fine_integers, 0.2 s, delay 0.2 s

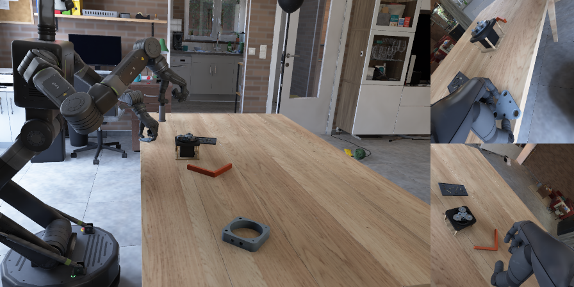R 489 -285 272, 0 0 -100, 94 34 0, 24, tips 16 19 106, 17 74 107, 7 44 74, -10 40 66, -21 39 60. L 406 143 -2, -1 0 -100, -71 71 0, 28, tips 16 -17 107, 16 -76 107, 6 -43 74, -10 -40 66, -21 -39 59. Base. Camera 368 -1547 536, 21 93 -31, 98 -20 5
48933,-28474,27180,18027,25688,34,2445,1638,1945,10607,1656,7415,10749,665,4364,7403,-1001,4030,6606,-2100,3881,5998,40623,14342,-228,12016,-28953,17,2780,1646,-1697,10666,1612,-7633,10739,604,-4320,7376,-962,-4003,6625,-2104,-3910,5932,0,0,0

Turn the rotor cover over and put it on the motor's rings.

48926,-28482,27178,18028,25689,29,2410,1633,1947,10606,1634,7415,10740,666,4345,7361,-1008,4065,6586,-2117,3921,5937,39868,13568,-273,12040,-28980,64,2752,1580,-1751,10680,1556,-7634,10787,604,-4333,7348,-966,-4011,6626,-2083,-3901,5921,7,-14,4
